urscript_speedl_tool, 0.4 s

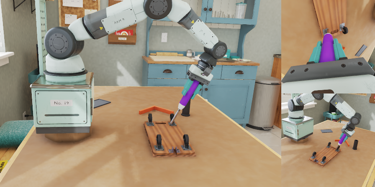R 221 283 1073, -41 91 5, -91 -40 -12, 32. Camera 453, 1 26 97, 100 -4 0

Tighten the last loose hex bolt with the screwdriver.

speedl(in_tool([-0.030, 0.080, -0.013, 0.70, 0.19, 0.01]), a=5)
rq_move(254)
